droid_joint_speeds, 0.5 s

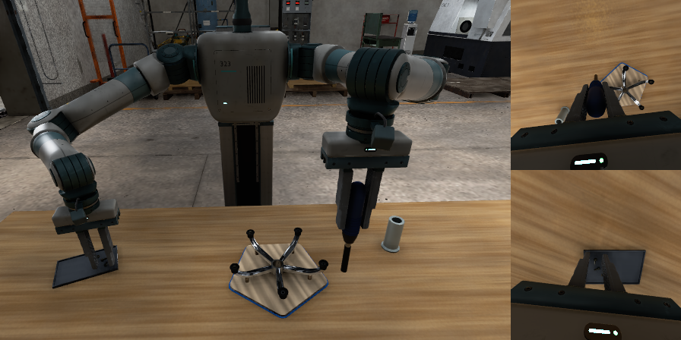R joints 56 53 -63 99 -110 92 27, 591 -364 30, 0 0 -100, 25 -97 0, 28. L joints 91 28 -80 72 -93 100 -136, 730 203 247, 0 0 -100, 0 -100 0, 31. Torso joints 681. Camera 1173 22 586, -89 1 -46, 2 100 -1

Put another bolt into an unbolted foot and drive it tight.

[-0.10, 0.10, 0.03, 0.15, -0.11, -0.21, 0.02, 0.88, 0.00, 0.00, 0.00, 0.00, 0.00, 0.00, 0.00, 0.88, 0.000]
